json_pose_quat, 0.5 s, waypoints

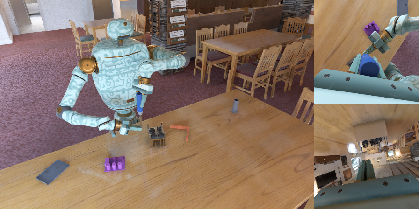R 466 -83 146, 25 90 -36, -96 26 0, 3. L 469 -72 313, 12 -33 -94, -94 -35 0, 32. Base. Camera 1409 -492 930, -74 42 -52, 50 86 -2
{"right": {"position": [0.466, -0.083, 0.146], "rotation": [0.450, -0.502, 0.655, 0.342], "gripper": 0.003}, "left": {"position": [0.469, -0.072, 0.313], "rotation": [0.101, 0.808, -0.562, 0.146], "gripper": 0.032}, "base": [0.000, 0.000, 0.000]}

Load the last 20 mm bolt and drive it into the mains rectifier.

{"right": {"position": [0.465, -0.082, 0.148], "rotation": [0.450, -0.500, 0.655, 0.344], "gripper": 0.000}, "left": {"position": [0.469, -0.073, 0.316], "rotation": [0.102, 0.809, -0.562, 0.141], "gripper": 0.000}}
